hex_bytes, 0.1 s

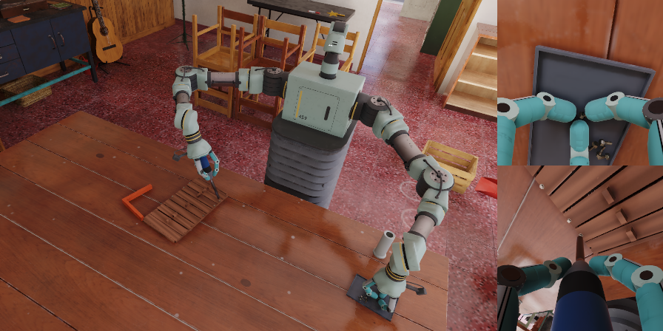R -88 872 977, 38 89 -26, 24 18 95, 21, tips 0 -18 146, 17 9 146, -17 8 146. L 505 994 551, 0 100 0, 13 0 -99, 11, tips 0 14 132, 11 -7 132, -11 -7 132. Base. Camera 997, 5 64 77, 100 -8 0

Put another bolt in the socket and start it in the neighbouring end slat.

800800800800800800F4E8008008008008008008008008007FC8017ED800800800E79800800800800800800800800800800800800
